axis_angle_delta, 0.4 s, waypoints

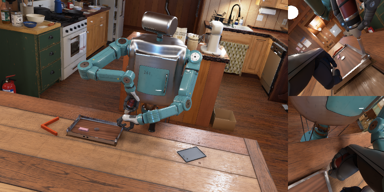R 316 -114 141, 20 -32 -92, -45 81 -38, 25, tips 16 25 124, 24 66 125, 6 66 124. L 443 -119 74, -1 -42 -91, 1 91 -42, 2, tips 17 -34 106, 18 -60 108, 7 -44 74. Base. Camera 1664 115 911, -89 -9 -44, -16 98 12

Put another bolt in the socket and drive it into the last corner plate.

right position: -0.5 0.8 -0.1; rotation: -0.90 -0.44 0.00 2.9; gripper: 1.1; thumb: 0.3 3.3 -1.3; index: -0.2 -1.3 -0.4; middle: 0.0 -1.3 -0.5
left position: 0.0 0.0 0.0; gripper: 0.2; thumb: 0.0 0.0 0.0; index: 0.0 0.1 0.0; middle: 0.0 0.0 0.0
